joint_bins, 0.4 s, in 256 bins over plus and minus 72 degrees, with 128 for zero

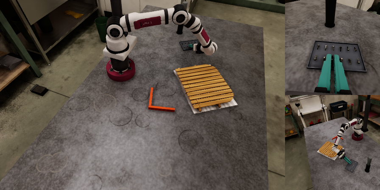R joints -25 73 66 39 84 19, 343 384 23, -45 71 -53, 84 54 0, 6. Camera 403 -648 745, -23 56 -79, 93 38 0

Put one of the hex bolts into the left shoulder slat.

127 108 145 106 122 149 14
